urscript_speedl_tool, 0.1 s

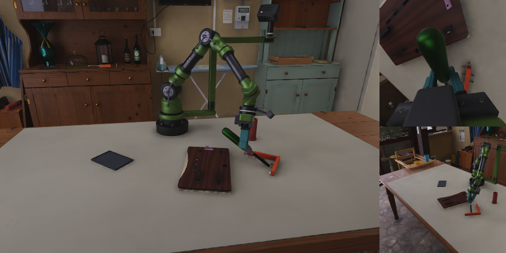R 214 438 925, -12 94 -31, 32 33 89, 32. Camera 507, 0 36 93, 100 0 0

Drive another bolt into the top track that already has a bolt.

speedl(in_tool([-0.013, 0.001, 0.005, 0.00, 0.00, 0.00]), a=5)
rq_move(194)
